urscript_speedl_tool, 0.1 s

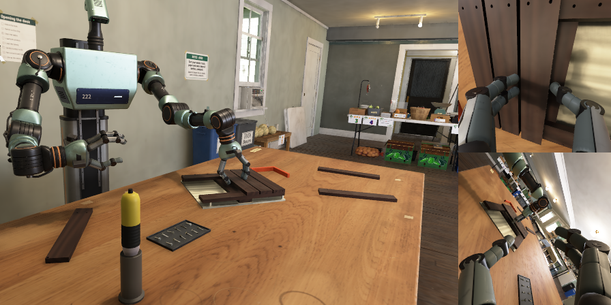R -321 217 953, 83 -5 56, 24 -87 -43, 66, tips 0 -42 145, 12 41 146, -12 41 147. L 46 358 1196, 26 96 9, -89 28 -37, 49, tips 0 34 145, 12 -33 147, -12 -33 147. Base. Camera 1168, 1 21 98, 100 -5 0

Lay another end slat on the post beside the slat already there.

speedl(in_tool([0.000, 0.000, 0.000, 0.00, 0.00, 0.00]), a=5) # right
rq_move(121) # right
set_thumb([0.000, 0.000, 0.000]) # right
set_index([0.000, 0.000, 0.000]) # right
set_middle([0.000, 0.000, 0.000]) # right
speedl(in_tool([0.000, -0.006, 0.004, 0.00, 0.00, 0.00]), a=5) # left
rq_move(154) # left
set_thumb([0.000, 0.000, 0.000]) # left
set_index([0.000, 0.000, 0.000]) # left
set_middle([0.000, 0.000, 0.000]) # left
set_base([0.000, 0.000, 0.00])
